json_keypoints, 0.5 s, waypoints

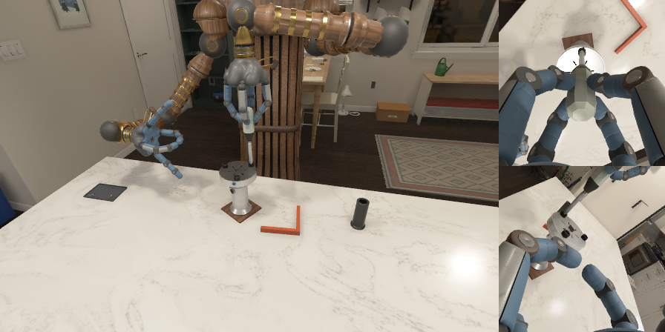R 613 -233 1016, 9 99 -9, 100 -9 1, 9, tips 0 -14 163, 146 0 157, 0 14 163, -144 0 159. L 606 21 1121, 1 1 -100, 1 100 1, 27, tips 0 22 178, 24 0 177, 0 -24 178, -23 0 178. Base. Camera 1384 189 1434, -83 -18 -53, -19 98 -5
{"right": {"points": [601.3, -351.6, 1026.3, 598.2, -231.3, 1015.6, 627.0, -234.0, 1015.9], "thumb": [0.0, -14.3, 162.9], "index": [146.0, 0.0, 157.3], "middle": [-0.1, 14.2, 162.6], "ring": [-144.5, 0.1, 159.0]}, "left": {"points": [604.0, 20.1, 1240.5, 605.9, 44.8, 1120.8, 605.5, -2.1, 1120.3], "thumb": [0.0, 22.3, 177.9], "index": [23.5, 0.0, 177.5], "middle": [-0.4, -24.2, 177.9], "ring": [-22.9, 0.4, 177.8]}, "base": [0.0, 0.0, 0.000]}

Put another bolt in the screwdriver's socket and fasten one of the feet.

{"right": {"points": [601.8, -352.4, 1025.9, 598.6, -232.0, 1015.2, 627.6, -234.8, 1015.4], "thumb": [0.0, -14.4, 163.0], "index": [146.1, 0.0, 157.2], "middle": [-0.1, 14.3, 162.6], "ring": [-146.9, 0.1, 157.2]}, "left": {"points": [605.1, 20.1, 1233.5, 606.9, 38.0, 1113.8, 606.7, 6.0, 1113.3], "thumb": [0.0, -0.6, 164.0], "index": [-7.3, 0.3, 157.8], "middle": [-0.4, 7.8, 156.9], "ring": [8.1, 0.3, 156.9]}, "base": [0.1, 0.1, 0.001]}
